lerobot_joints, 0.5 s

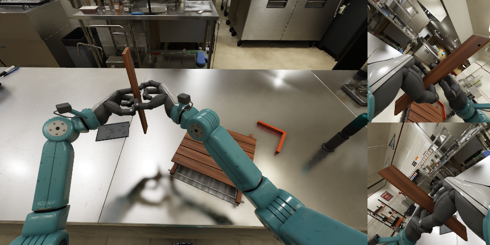R joints 36 1 -39 99 36 -29 78, 519 144 305, 0 100 2, 100 0 -2, 30, tips 16 16 107, 16 78 108, 6 43 74. L joints 20 13 6 106 84 -60 34, 519 131 279, 0 -100 0, -100 0 0, 20, tips 17 -23 107, 17 -70 108, 6 -45 63. Torso joints 297. Base. Head 0 48. Camera 151 0 591, 67 0 -74, 0 -100 0
{"right_j1.pos": 35.6, "right_j2.pos": 1.2, "right_j3.pos": -39.4, "right_j4.pos": 98.5, "right_j5.pos": 35.8, "right_j6.pos": -29.1, "right_j7.pos": 78.5, "right_grip.pos": 31, "right_thumb_x.pos": 16.1, "right_thumb_y.pos": 15.8, "right_thumb_z.pos": 107.3, "right_index_x.pos": 16.2, "right_index_y.pos": 78.2, "right_index_z.pos": 107.9, "right_middle_x.pos": 6.0, "right_middle_y.pos": 43.3, "right_middle_z.pos": 74.0, "left_j1.pos": 19.7, "left_j2.pos": 12.9, "left_j3.pos": 5.5, "left_j4.pos": 105.8, "left_j5.pos": 84.2, "left_j6.pos": -59.7, "left_j7.pos": 33.8, "left_grip.pos": 20, "left_thumb_x.pos": 16.7, "left_thumb_y.pos": -22.6, "left_thumb_z.pos": 106.8, "left_index_x.pos": 17.3, "left_index_y.pos": -69.7, "left_index_z.pos": 107.9, "left_middle_x.pos": 6.2, "left_middle_y.pos": -44.7, "left_middle_z.pos": 62.8, "t1.pos": 297.3, "forward.pos": 0.0, "left.pos": 0.0, "turn_left.pos": 0.0, "pan.pos": -0.1, "tilt.pos": 48.1}

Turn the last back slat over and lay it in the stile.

{"right_j1.pos": 35.6, "right_j2.pos": 1.0, "right_j3.pos": -39.4, "right_j4.pos": 98.4, "right_j5.pos": 35.7, "right_j6.pos": -29.1, "right_j7.pos": 78.5, "right_grip.pos": 25, "right_thumb_x.pos": 16.1, "right_thumb_y.pos": 19.8, "right_thumb_z.pos": 106.3, "right_index_x.pos": 16.1, "right_index_y.pos": 73.2, "right_index_z.pos": 107.9, "right_middle_x.pos": 6.0, "right_middle_y.pos": 43.3, "right_middle_z.pos": 74.1, "left_j1.pos": 19.7, "left_j2.pos": 12.9, "left_j3.pos": 5.5, "left_j4.pos": 105.8, "left_j5.pos": 84.2, "left_j6.pos": -59.7, "left_j7.pos": 33.8, "left_grip.pos": 5, "left_thumb_x.pos": 16.9, "left_thumb_y.pos": -31.6, "left_thumb_z.pos": 103.7, "left_index_x.pos": 19.0, "left_index_y.pos": -59.7, "left_index_z.pos": 103.8, "left_middle_x.pos": 6.2, "left_middle_y.pos": -44.4, "left_middle_z.pos": 63.5, "t1.pos": 297.3, "forward.pos": 0.0, "left.pos": 0.2, "turn_left.pos": 0.0, "pan.pos": -0.1, "tilt.pos": 48.0}
